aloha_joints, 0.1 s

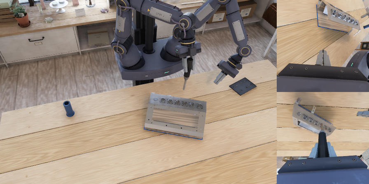R joints -50 28 -9 80 -24 68 40, 470 41 335, 37 5 -93, -13 99 0, 28. L joints 19 22 -14 108 32 57 97, 414 275 123, 17 -62 -77, -55 -71 45, 2. Torso joints 456. Base. Camera 1204 -411 1092, -64 17 -75, 27 96 -1
[0.325, 0.382, -0.239, 1.880, 0.554, 0.994, 1.701, 0.01, -0.880, 0.497, -0.156, 1.401, -0.427, 1.186, 0.700, 0.25, 0.456, 0.000, 0.000, 0.000]

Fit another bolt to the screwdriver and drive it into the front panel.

[0.422, 0.413, -0.103, 1.959, 0.761, 1.009, 1.319, 0.00, -0.906, 0.455, -0.172, 1.451, -0.443, 1.198, 0.765, 0.00, 0.456, 0.000, 0.000, 0.000]
